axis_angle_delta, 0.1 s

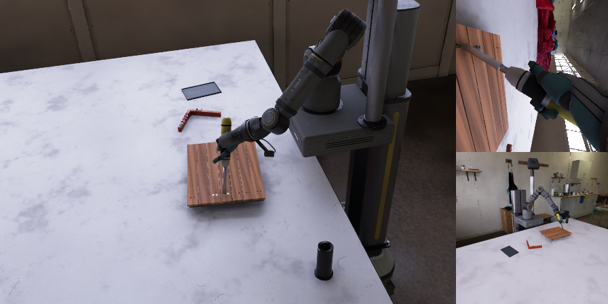R 432 178 899, 23 -64 -73, 97 17 16, 0, tips 57 80 65, 18 26 65, 4 24 53. Base. Camera 575 1418 1802, -10 -80 -59, -98 18 -6

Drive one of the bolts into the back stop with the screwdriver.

position: -0.3 -0.5 1.3; rotation: 0.70 -0.40 -0.59 0.3; thumb: -0.3 0.1 0.1; index: 0.0 0.0 -0.7; middle: 0.0 0.3 -0.4
